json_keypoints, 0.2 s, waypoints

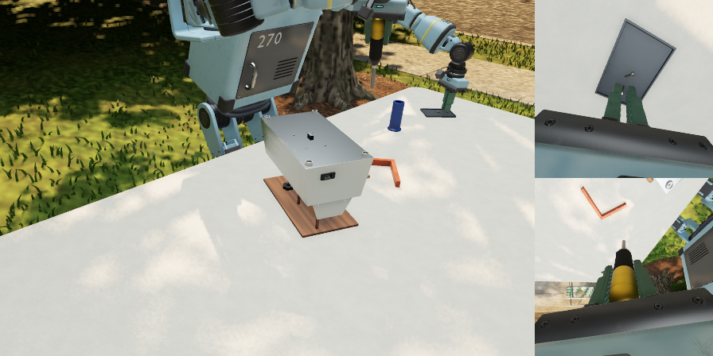R 478 -51 397, -25 43 -87, -88 -48 1, 31. L 381 630 28, -2 -5 -100, -88 48 -1, 9. Base. Camera 1072 -947 620, -63 59 -51, 67 74 1
{"right": {"points": [507.8, -103.0, 501.0, 500.2, -38.7, 396.8, 455.6, -63.4, 397.3]}, "left": {"points": [383.6, 636.0, 147.8, 368.0, 636.7, 27.9, 393.8, 622.6, 28.1]}, "base": [0.0, 0.0, 0.000]}

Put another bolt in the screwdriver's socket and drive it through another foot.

{"right": {"points": [507.8, -103.3, 501.7, 486.6, -46.3, 397.8, 469.1, -56.0, 398.0]}, "left": {"points": [383.6, 636.6, 143.3, 367.8, 637.4, 23.4, 393.9, 623.2, 23.6]}, "base": [0.0, 0.1, 0.000]}
